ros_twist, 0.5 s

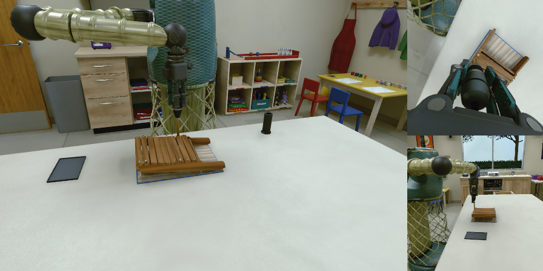R 552 -22 211, 0 1 -100, 88 48 0, 35. Base. Camera 1463 4 517, -89 8 -45, 8 100 2

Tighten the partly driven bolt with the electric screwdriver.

twist: {linear: {x: 0.000, y: 0.001, z: 0.009}, angular: {x: 0.00, y: 0.00, z: 0.01}}
gripper: {position: 0.025}
cmd_vel: {linear: {x: 0.000, y: 0.000}, angular: {z: 0.000}}
